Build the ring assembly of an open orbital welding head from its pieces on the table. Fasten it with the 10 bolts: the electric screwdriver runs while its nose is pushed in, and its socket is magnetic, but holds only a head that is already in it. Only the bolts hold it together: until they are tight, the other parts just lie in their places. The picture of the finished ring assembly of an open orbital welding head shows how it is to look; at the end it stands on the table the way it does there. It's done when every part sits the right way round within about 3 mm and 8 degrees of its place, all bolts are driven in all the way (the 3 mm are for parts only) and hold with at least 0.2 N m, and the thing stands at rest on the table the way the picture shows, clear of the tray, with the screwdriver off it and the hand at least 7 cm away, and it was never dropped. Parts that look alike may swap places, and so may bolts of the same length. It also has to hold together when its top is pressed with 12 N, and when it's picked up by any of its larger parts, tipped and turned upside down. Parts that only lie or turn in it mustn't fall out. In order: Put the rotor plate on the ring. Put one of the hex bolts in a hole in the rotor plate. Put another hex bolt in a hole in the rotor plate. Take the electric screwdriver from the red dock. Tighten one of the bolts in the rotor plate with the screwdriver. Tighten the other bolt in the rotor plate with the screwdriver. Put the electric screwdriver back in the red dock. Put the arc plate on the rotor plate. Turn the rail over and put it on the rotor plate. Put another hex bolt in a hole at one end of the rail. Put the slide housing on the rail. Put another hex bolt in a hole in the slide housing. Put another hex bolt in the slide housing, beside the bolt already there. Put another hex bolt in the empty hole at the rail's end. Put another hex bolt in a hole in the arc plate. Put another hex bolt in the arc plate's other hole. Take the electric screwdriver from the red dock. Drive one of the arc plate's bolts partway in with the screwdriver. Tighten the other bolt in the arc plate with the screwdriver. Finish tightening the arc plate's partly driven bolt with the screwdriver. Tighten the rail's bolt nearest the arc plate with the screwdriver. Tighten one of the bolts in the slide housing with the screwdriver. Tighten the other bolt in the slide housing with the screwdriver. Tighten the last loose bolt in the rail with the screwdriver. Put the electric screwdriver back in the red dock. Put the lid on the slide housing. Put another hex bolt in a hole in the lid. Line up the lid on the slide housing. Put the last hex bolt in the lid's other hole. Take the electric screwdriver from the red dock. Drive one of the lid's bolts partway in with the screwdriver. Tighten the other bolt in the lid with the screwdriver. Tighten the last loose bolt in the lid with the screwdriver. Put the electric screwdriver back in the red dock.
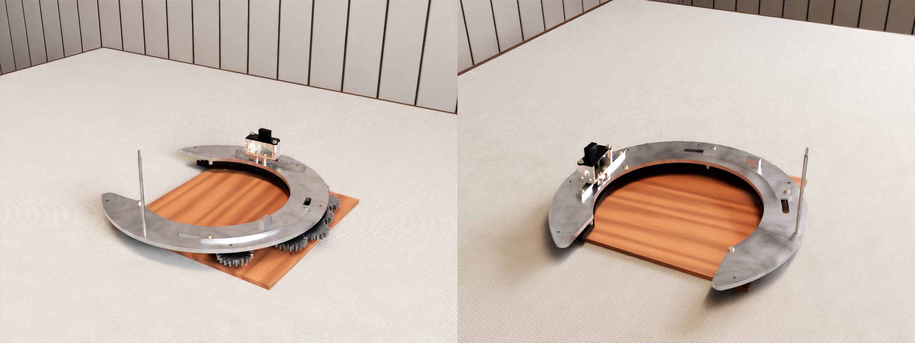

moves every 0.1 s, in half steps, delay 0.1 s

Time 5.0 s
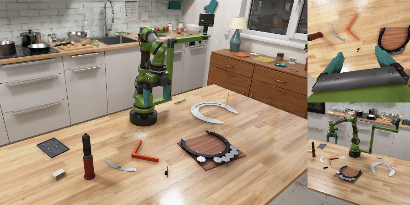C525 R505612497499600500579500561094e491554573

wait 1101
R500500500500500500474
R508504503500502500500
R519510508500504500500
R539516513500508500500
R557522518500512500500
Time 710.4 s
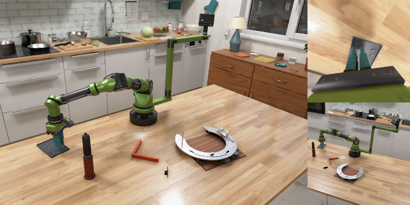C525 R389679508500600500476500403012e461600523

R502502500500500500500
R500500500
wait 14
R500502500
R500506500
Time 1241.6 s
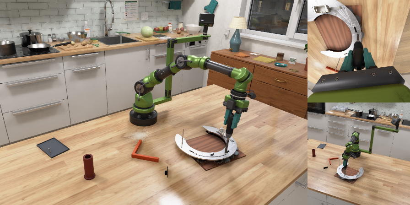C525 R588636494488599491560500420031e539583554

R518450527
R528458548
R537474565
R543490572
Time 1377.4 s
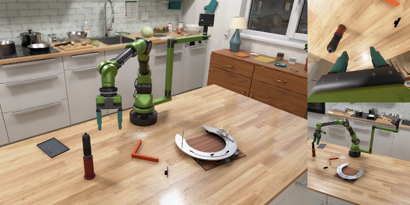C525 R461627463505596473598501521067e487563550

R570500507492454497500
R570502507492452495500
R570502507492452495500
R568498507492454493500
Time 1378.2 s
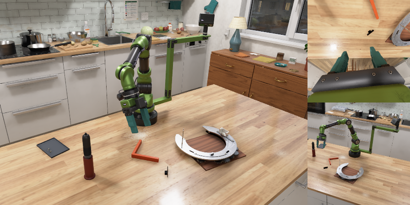C525 R492628466532591475559502581067e488560556

R562560507496462494500
R552572506496468494500
R544580505496472494500
R538586505498474494500
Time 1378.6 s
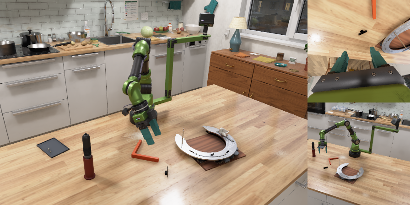C525 R505642467543589483534501594067e488563550

R534586505498478496500
R530586502498480496500
R526580502498482496500
R522568500498486498500
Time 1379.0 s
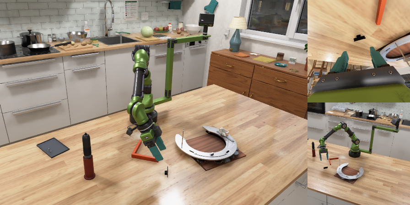C525 R513662468549587491517501599067e487569541

R520556502500488498500e506528468
R516544501500490498500
R512534501500494498500
R508522499
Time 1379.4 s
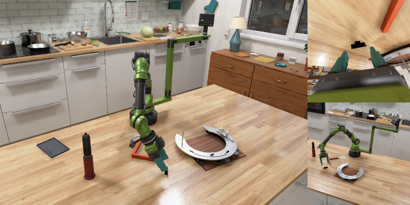C525 R517673468551586495508501600067e487576534

R504512498
hold
R500502500
hold
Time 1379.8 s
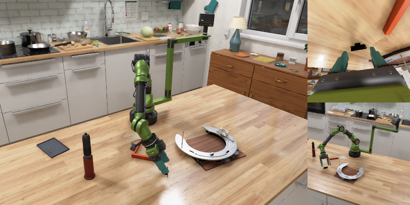C525 R518676468551586495508501600067e487578532

hold
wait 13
R502504500
R504508500
R504514500
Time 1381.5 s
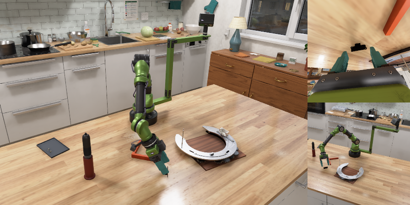C525 R518676468551586495508501600067e487578532

R504518500
R504518500
R504514500
R502510500
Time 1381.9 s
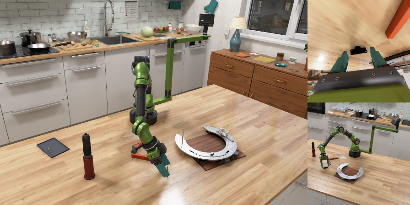C525 R519680468551586495508501600067e487580530

R502508500
hold
hold
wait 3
R500500500498498500460
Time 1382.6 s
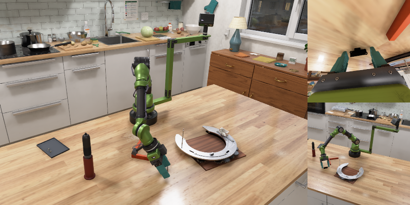C525 R519681468551586495508501600067e487581529

R500500500498498500460
R500500500500500500460
hold
hold
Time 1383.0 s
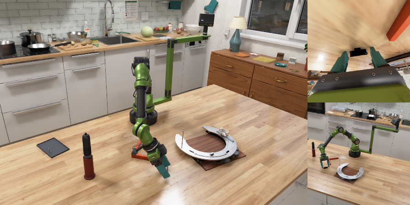C525 R519681468551586495507502600064e487580529

R500500500500500500460
R500500500500500500490
R500500500500500500490
R500500500500500500490
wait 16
R500498500
R500488500
R500478500500502502500
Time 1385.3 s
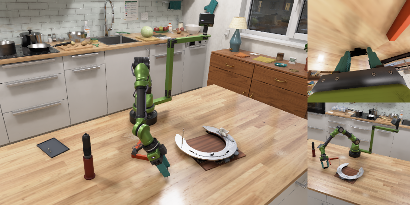C525 R519681468551586495507502600051e487580529

R500470500503502512500
R502470500504504524500
R502482498505508539500
R500498500506512549500
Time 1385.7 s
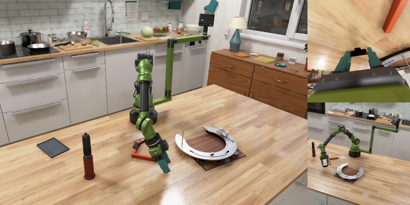C525 R519675468543590495509501600051e492577533

R500506500508512551500
R500506500508512551500
R498506500510512549500
R498506500510512547500
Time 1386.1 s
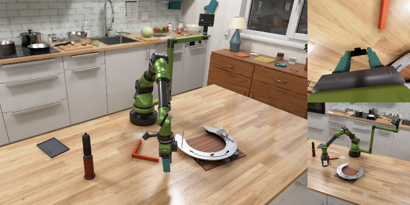C525 R519675468506600499518500598051e509578535

R500506500509510541500
R502506500507508535500
R502510500508506529500
R500516500506504521500
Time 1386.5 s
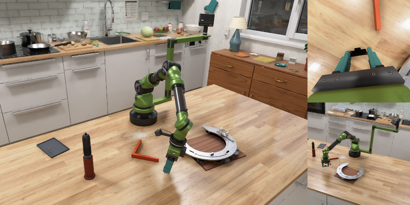C525 R519676468475597506525500597051e522588534

R500518500503502510500
R502516500
R500510500
hold
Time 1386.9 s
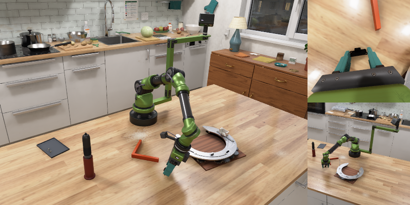C525 R519680468465593510527500596051e526594532

hold
hold
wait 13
R500502500
R500506500
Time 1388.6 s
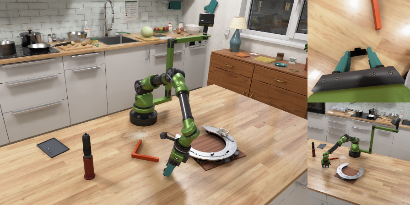C525 R519680468466593510527500596051e526594532

R500508500
R500506500
R500504500
hold
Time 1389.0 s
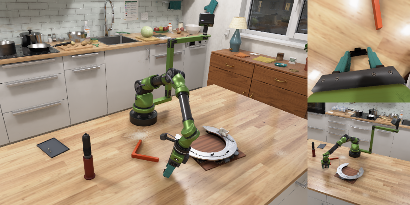C525 R519682468466593510527500596051e526595531

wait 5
R500500500500500500515
R500500500500500500510
hold
hold
hold
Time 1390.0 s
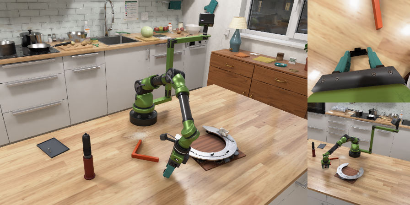C525 R519682468466593510527500596058e526595531

hold
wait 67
R502496500
R504484500
R506474498500494500500
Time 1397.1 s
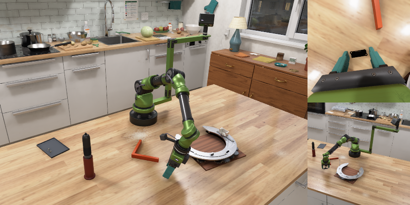C525 R519681468466593510527500596061e526595531

R504470498498480498500
R504474500498466496460
R500486500500456494460
R498496502501450492460e488466519
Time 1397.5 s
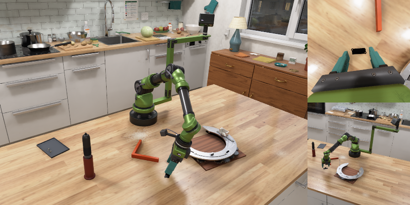C525 R520676468466594504513500599061e525589535

R498498502501450492500
R498498500501450492500
R498498500503450492500
R500498500503450492500
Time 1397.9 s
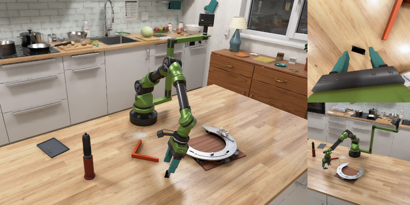C525 R520675468473596493475500597061e521582538

R498498500502448494462
R498498500504448494500
R498498500506450494500
R498498502506452494500
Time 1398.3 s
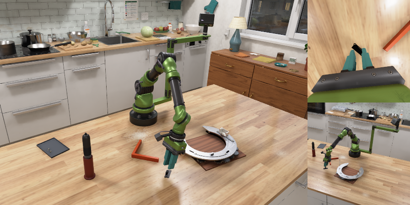C525 R520675468482597487439499579021e514577539

R498498502504452494500
R498500500504456494500
R498500500504462496500
R498502500504468498500
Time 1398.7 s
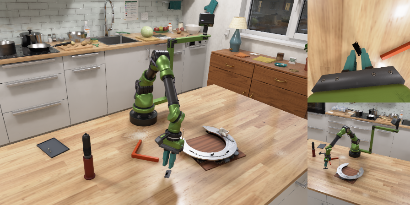C525 R519674468491599486415500552019e507574539

R498504500504476498500
R500508500504484498500
R500510500502490500500
R500510500
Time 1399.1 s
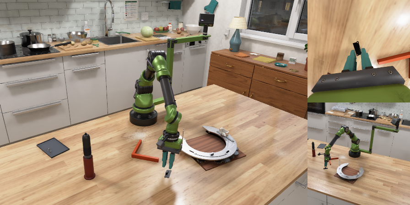C525 R519675468495599488406499534019e504575537

hold
R500502500
hold
hold
hold
